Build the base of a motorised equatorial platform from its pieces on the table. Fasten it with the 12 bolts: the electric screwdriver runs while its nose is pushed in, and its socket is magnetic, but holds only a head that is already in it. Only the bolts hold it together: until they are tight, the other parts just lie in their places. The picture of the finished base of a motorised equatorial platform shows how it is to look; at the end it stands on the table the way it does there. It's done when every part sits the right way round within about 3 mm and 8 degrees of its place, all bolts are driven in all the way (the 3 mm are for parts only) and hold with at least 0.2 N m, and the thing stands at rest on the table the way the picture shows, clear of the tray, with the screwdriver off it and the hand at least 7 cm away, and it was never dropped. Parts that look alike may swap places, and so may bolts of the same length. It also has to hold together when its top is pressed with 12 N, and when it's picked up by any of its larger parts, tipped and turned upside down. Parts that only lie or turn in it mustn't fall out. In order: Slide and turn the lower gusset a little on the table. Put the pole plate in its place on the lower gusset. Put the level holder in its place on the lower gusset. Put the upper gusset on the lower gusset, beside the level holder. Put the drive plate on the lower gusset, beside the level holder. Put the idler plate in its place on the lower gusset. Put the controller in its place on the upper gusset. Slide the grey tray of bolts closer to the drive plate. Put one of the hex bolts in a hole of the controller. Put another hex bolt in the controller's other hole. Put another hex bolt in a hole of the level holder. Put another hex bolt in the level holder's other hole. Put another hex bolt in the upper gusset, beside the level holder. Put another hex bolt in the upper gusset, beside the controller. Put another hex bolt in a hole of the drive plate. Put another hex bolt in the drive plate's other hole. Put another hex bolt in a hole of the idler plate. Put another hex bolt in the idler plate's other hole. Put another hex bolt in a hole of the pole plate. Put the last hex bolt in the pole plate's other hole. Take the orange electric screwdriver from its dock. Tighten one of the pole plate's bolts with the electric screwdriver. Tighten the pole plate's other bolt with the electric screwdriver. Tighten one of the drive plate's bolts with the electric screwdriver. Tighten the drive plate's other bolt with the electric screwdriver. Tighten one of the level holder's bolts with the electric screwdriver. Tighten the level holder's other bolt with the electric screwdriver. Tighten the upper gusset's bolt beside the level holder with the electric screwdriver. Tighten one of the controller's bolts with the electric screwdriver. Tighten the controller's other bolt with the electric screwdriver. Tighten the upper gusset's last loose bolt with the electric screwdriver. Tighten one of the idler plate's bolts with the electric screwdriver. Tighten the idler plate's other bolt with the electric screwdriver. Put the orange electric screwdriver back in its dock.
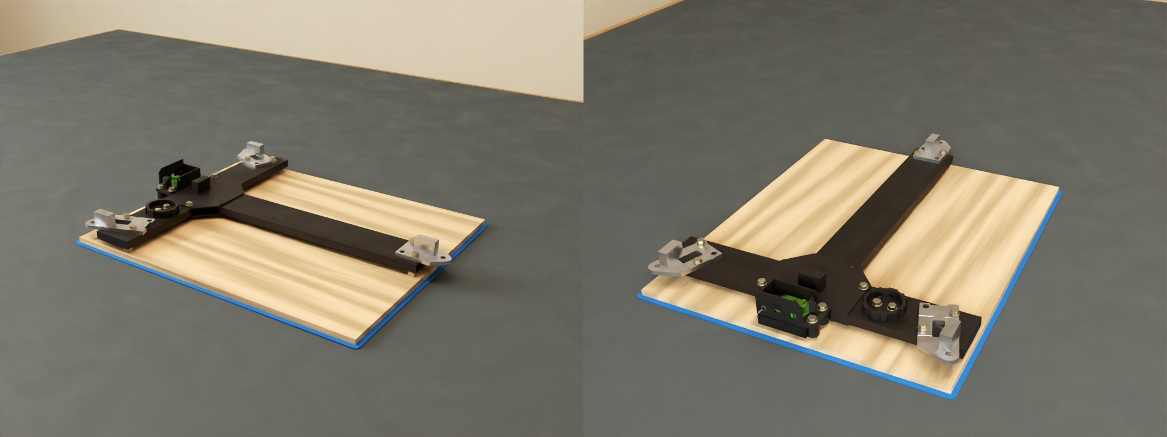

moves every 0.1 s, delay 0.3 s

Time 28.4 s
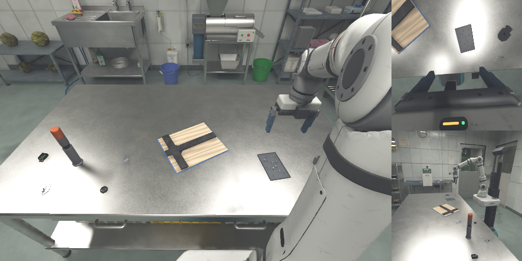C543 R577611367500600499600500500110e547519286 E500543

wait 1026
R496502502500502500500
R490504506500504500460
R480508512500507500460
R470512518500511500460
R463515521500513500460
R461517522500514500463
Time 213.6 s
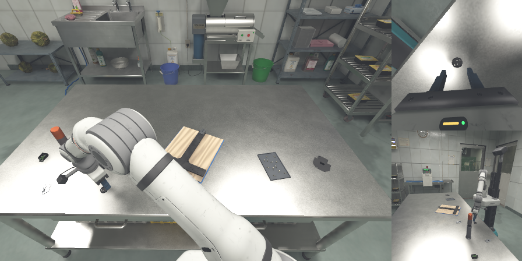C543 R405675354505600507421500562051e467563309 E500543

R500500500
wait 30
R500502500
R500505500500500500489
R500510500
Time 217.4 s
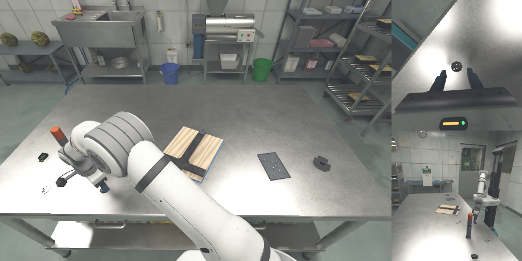C543 R404679354505600507421500562041e466565310 E500543

R500505500
hold
hold
R500500500500500500460
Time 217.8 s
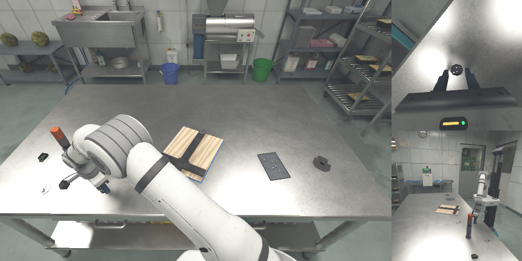C543 R404682354504600507421499562040e465567310 E500543

R500500500
hold
hold
hold
hold
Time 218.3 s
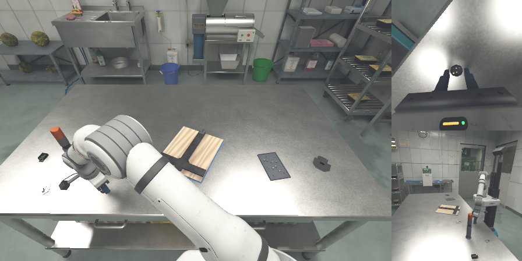C543 R404682354504600507421499562030e465567310 E500543

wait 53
R500497500
R500493500
R501487499
R501480499
R502476501500501500500
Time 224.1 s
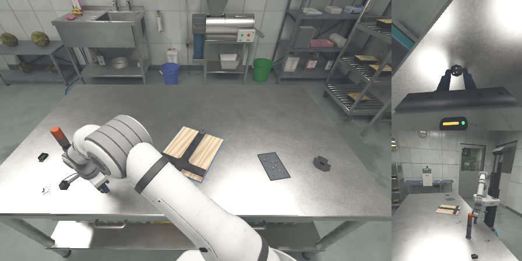C543 R404682354504600507421499562029e465567310 E500543

R507476502499503499500
R516480505499507500500
R528485507500512500500
R537488509500515500500
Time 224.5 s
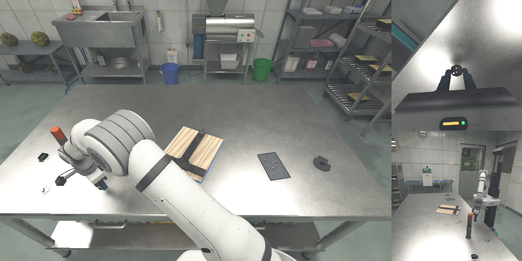C543 R405674354504600507422499562029e467562309 E500543

R541489511500517499500
R543491512500518499500
R543493511500518500500
R543494511500518500500
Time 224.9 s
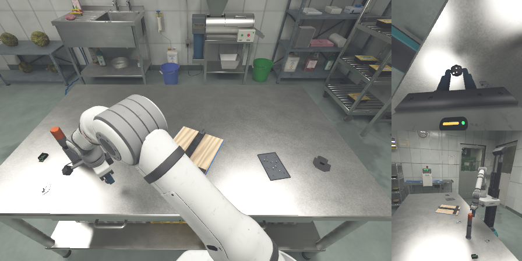C543 R416667357505600505433499574029e475554310 E500543

R543495511500518499500
R543497511500518499500
R543498511500518500500
R543498511500518500500
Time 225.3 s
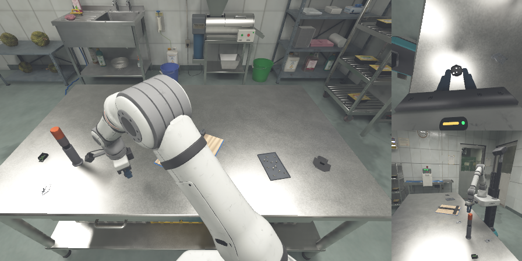C543 R437663363506600503459499591029e488545312 E500543

R543499511500518499500
R543501511500518499500
R543502511500517499500
R543503511500517500500
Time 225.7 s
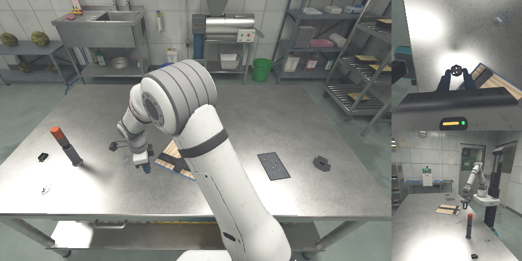C543 R456662367507600501485500599029e497540314 E500543

R542504511500518500500
R542505510500518499500
R542506510500518499500
R539508510500517500500
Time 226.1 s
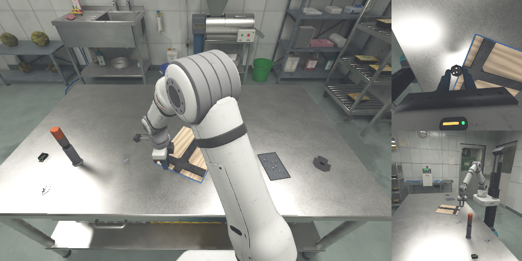C543 R473663372508600499509500600029e504538317 E500543

R533512508500514500500
R523516506500509499500
R512519503500505499500
R505517501
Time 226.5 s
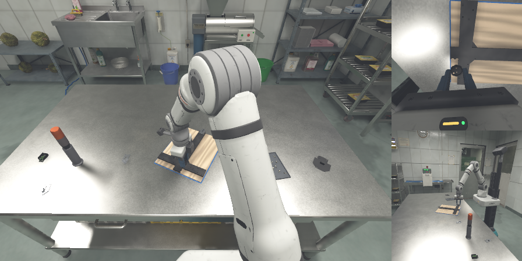C543 R492667377507600497538500593029e514539322 E500543

R501513500
R500507500
hold
hold
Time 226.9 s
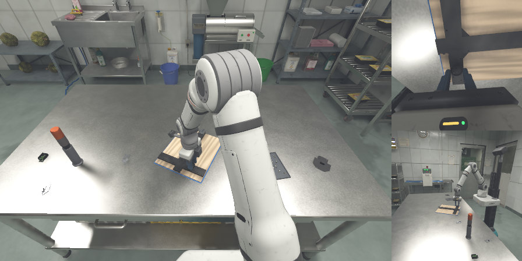C543 R498674378508600496544500590029e514542326 E500543

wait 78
R500501500
R500502500
R499502500
R499502500
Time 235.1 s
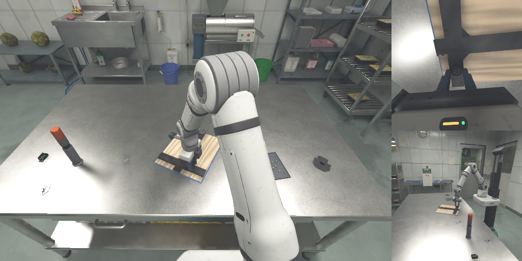C543 R497676378508600496544500590029e514543327 E500543

R500503500
R501503500
R500502500
R500502500
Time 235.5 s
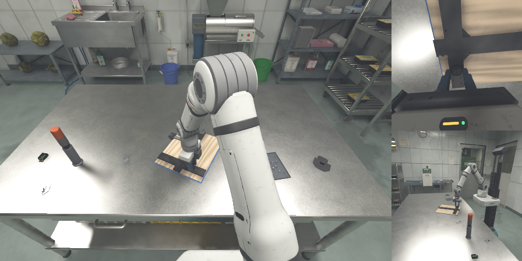C543 R497677378508600496544500590029e513544328 E500543

R500502500
R500502500
hold
R500502500500501500500
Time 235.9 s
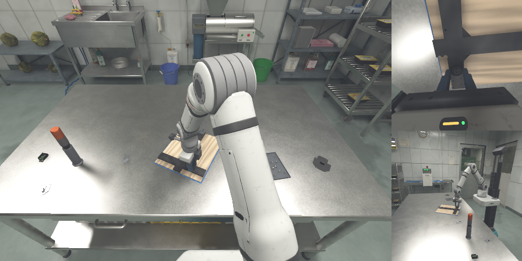C543 R497678378508600496544500590029e513544329 E500543

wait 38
R500501500
R500500500
hold
R500500500500500500514
R500500500500500500505
hold
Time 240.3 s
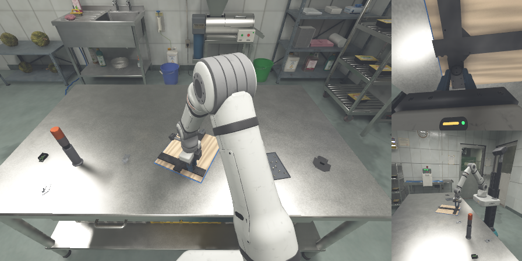C543 R497678378508600496545500590029e513544328 E500543

hold
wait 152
R500497500
R500494500
R501488500
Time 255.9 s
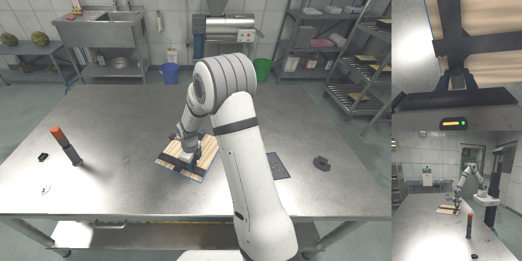C543 R497678378508600496545500590034e513544328 E500543

R504482500
R512481500501500500494
R524485501501501501500
R536489502501501501500
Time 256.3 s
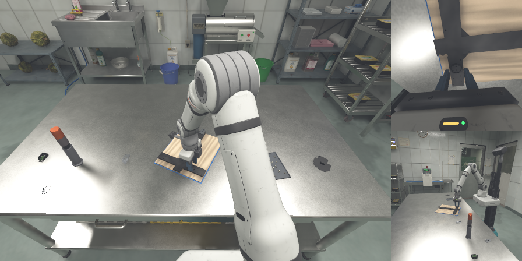C543 R498674378508600496544500590034e514542327 E500543

R545492503501501501500
R548495502501501500500
R549495502502502500500
R549496502
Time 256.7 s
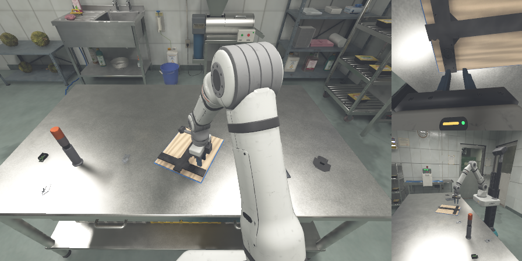C543 R510668379506600498545499589028e521537323 E500543

R550496502502501501500
R550497503502502501500
R550496503
R549497503501501500500
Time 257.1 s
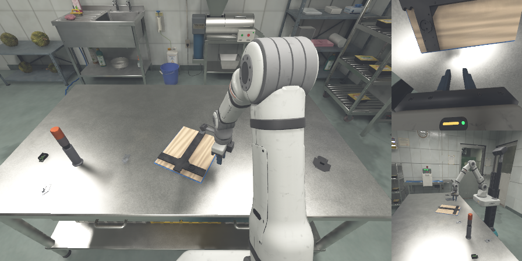C543 R531666380505600500547498588028e532534322 E500543

R549498502502502500500
R549499502502502500500
R549500502
R549501503501501500500
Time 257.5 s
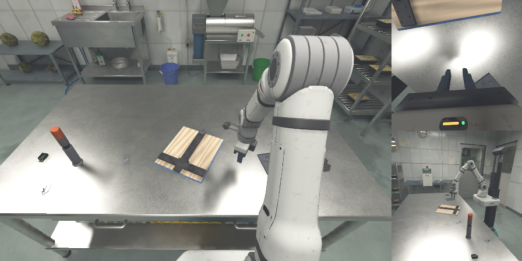C543 R553665381503600502549496587028e544534321 E500543

R550501504502502500500
R550502504502502500500
R549503503501502501500
R549504502501502501500
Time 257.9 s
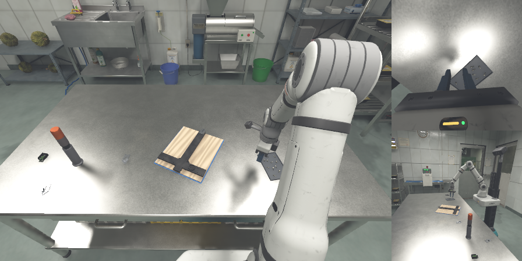C543 R575665382503600504551495586028e555535321 E500543

R550504502502502500500
R550504502502501500500
R549505503502501500500
R548505503502502500500
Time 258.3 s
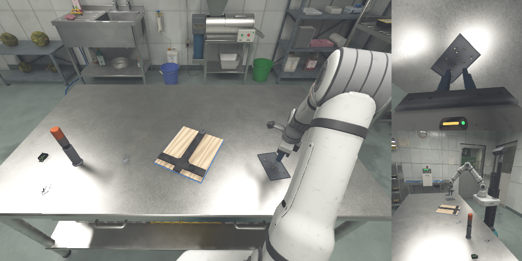C543 R600667384501600507554494584028e569540322 E500543

R548505502
R549506502501501500500
R550507503502502501500
R548508503
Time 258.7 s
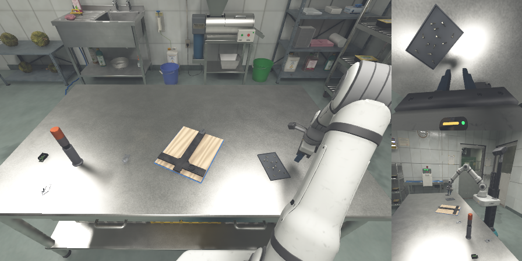C543 R618669385500600509556492583028e578545323 E500543

R545507503501501500500
R538506502502501500500
R528504501
R517502500501501500500
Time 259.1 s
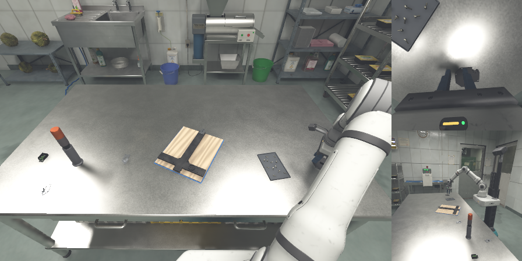C543 R639672386499599511557492582028e590555324 E500543

R506500501
hold
hold
hold
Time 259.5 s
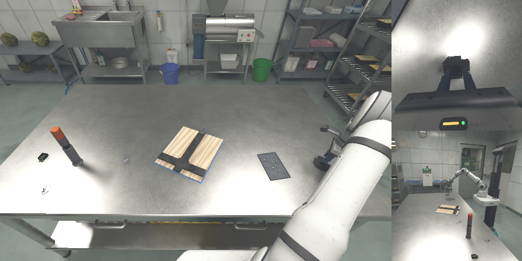C543 R650673387499599513559490581028e597561324 E500543

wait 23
R500501500
R500503500
R500507500500500500489
R500511500
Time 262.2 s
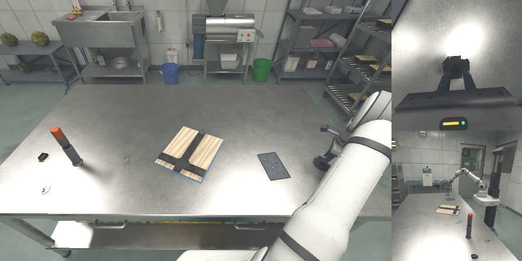C543 R650673387499599513559490580028e598562324 E500543

R500512500
R500511500
R500509499
R500506499
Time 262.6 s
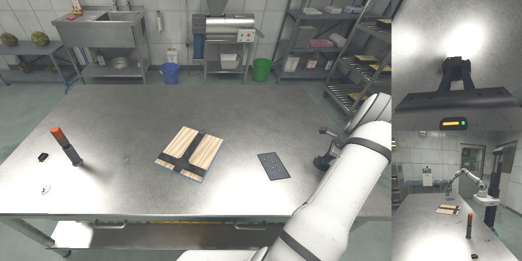C543 R650677387499599513559490580020e598563325 E500543

R500503500
hold
hold
R500500500500500500483
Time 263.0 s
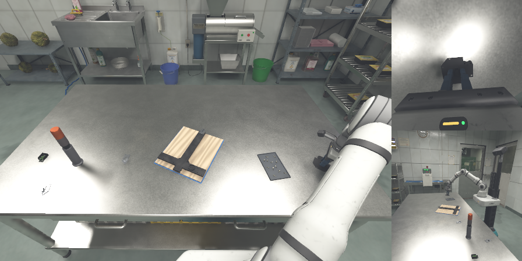C543 R650681387499599513559490580017e599565326 E500543

hold
hold
hold
hold
hold
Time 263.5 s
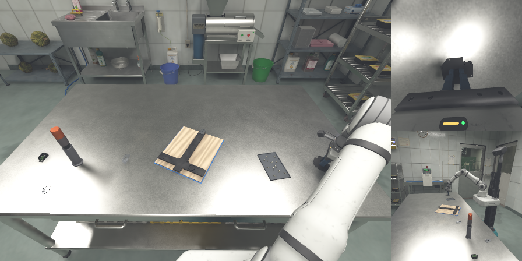C543 R650681387499599513559490580008e599566326 E500543

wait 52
R500497500
R500493500
R500487499
R499480499
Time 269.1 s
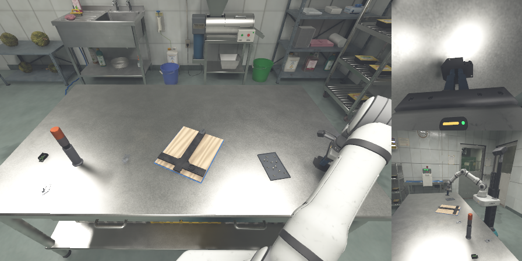C543 R650681387499599513559490580007e599566326 E500543

R495477499500502501500
R489478500500505501500
R481483500499509501500
R471489500499514501500
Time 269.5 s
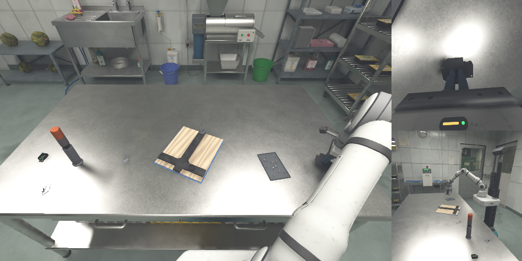C543 R650674387499599513559490580007e598562324 E500543

R465493500500518501500
R464494499500519501500
R464494499499519502500
R463495499499519502500
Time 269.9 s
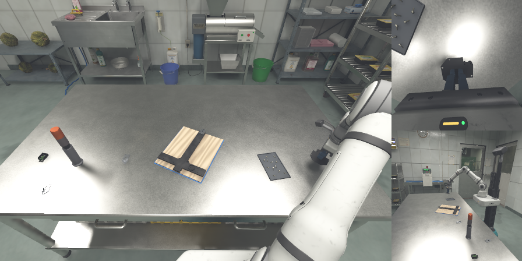C543 R640668386500599512572492569007e592555323 E500543

R463496499500519501500
R463496500500518501500
R463496500500518502500
R463496499500519502500
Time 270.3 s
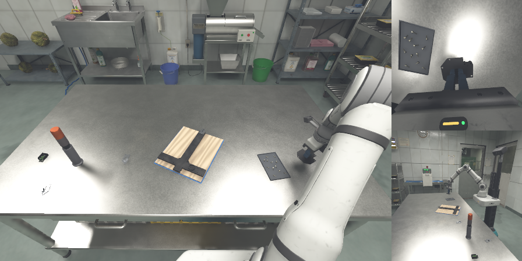C543 R622666386502599511591493542007e580545322 E500543

R463495499500519502500
R463496499499519502500
R464497500499519502500
R464497500500519501500
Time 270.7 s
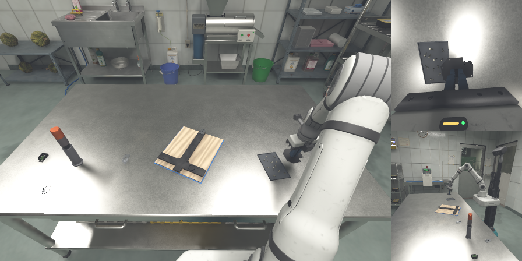C543 R608664385503599511598495518007e573541321 E500543

R463497499500519501500
R463498498500519502500
R463498499500519502500
R464498499499519502500
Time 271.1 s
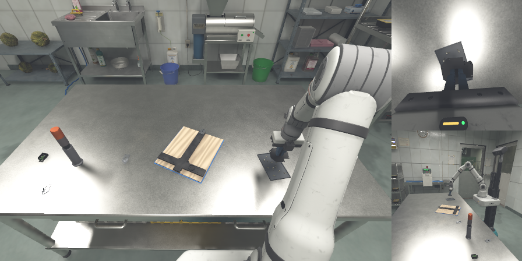C543 R592663385504599509599497489007e564537320 E500543

R463498499499519502500
R463498499500519502500
R464499499500519501500
R464500500500519501500
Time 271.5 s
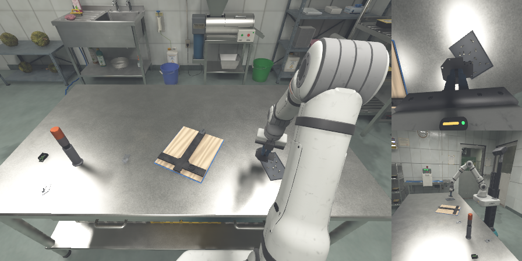C543 R575662385504600507592499461007e556535320 E500543

R463500500500519502500
R463500500500519502500
R463500500500519502500
R464501500499519502500
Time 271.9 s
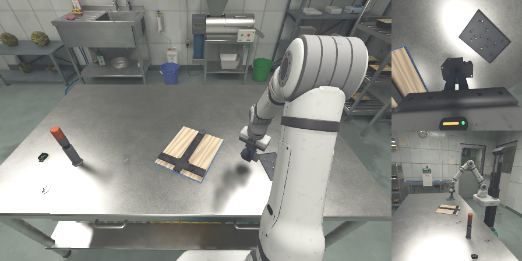C543 R559662384505600506577500436007e548533320 E500543

R464501499499519502500
R463502499500519501500
R462502498500519501500
R462502498500519502500
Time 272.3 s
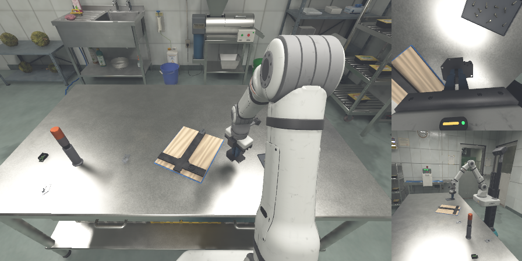C543 R541662384504600503553501415007e538534320 E500543

R463502499500519502500
R463502499500519502500
R463503499500519502500
R463503499500519502500
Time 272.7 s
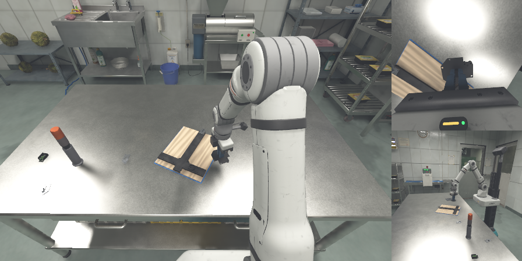C543 R526663383503600503529502404007e532534321 E500543

R463503499499519501500
R463503500499519501500
R463504500500519502500
R464503499500519502500
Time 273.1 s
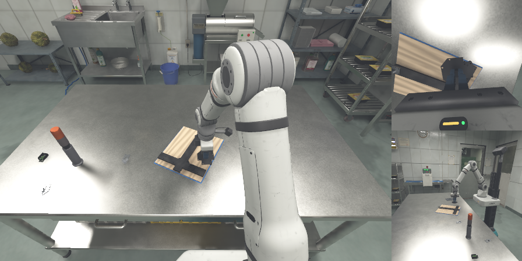C543 R510665383502600501501501400007e525536322 E500543

R465504499500518502500
R468506500500516501500
R475510500500513501500
R485516500500508501500
